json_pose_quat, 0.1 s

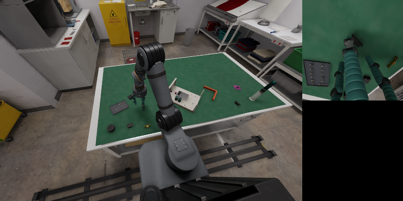R 505 131 68, 0 5 -100, -27 -96 -4, 72. Base. Camera 12 153 764, 58 -13 -80, -22 -98 0
{"arm": {"position": [0.505, 0.131, 0.068], "rotation": [0.023, -0.990, 0.136, 0.002], "gripper": 0.072}, "base": [0.000, 0.000, 0.000]}

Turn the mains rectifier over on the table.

{"arm": {"position": [0.506, 0.130, 0.067], "rotation": [0.001, -0.991, 0.136, 0.003]}}
